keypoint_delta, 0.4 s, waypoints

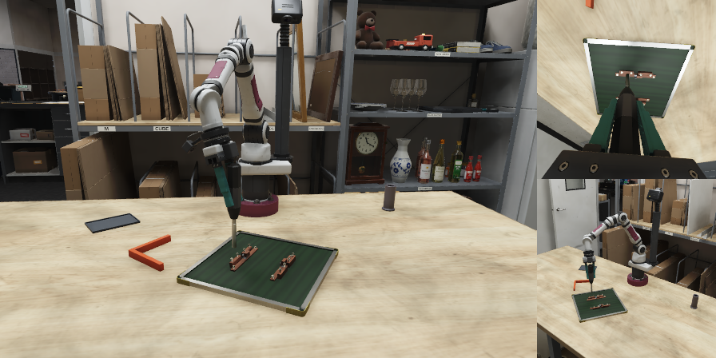R -81 274 839, 28 95 -13, 43 0 90, 33. Camera 1212, 0 25 97, 100 -2 0

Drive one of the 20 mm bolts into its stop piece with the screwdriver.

R489505501513500528486500472
